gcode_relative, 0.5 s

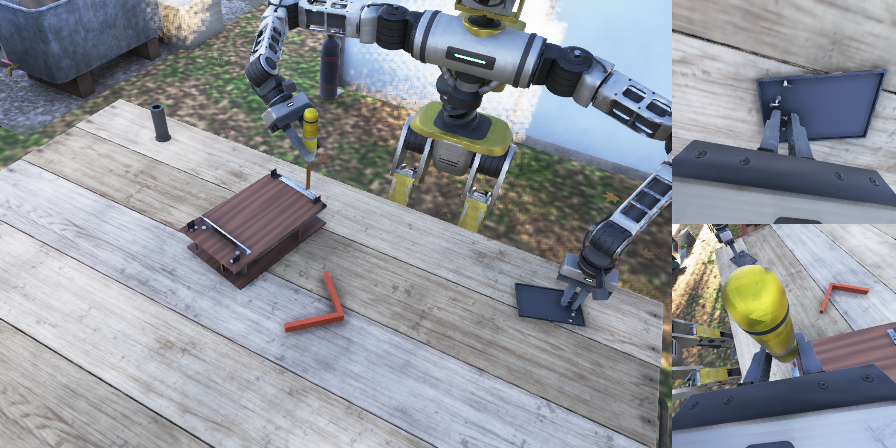R 414 -265 224, 20 74 -65, 97 -26 0, 33. L 383 408 17, 0 0 -100, 0 -100 0, 12. Base. Camera 1273 182 921, -66 -28 -70, -44 90 6

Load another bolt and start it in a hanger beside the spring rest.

T1 G91 G1 X0.0 Y0.0 Z0.0 A0.0 B0.0 C0.0 S23.7
T2 G91 G1 X0.0 Y0.0 Z0.0 A0.0 B0.0 C0.0 S9.3
